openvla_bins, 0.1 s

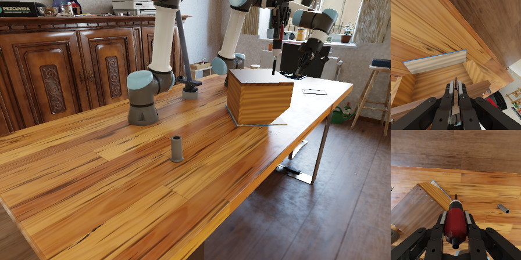R 302 -354 908, 0 90 43, -60 35 -72, 30. L 504 -286 1206, -44 89 14, 3 16 -99, 6. Camera 489, 1 -90 -43

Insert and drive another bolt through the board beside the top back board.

128 128 128 128 128 128 60 117 129 114 136 117 130 1
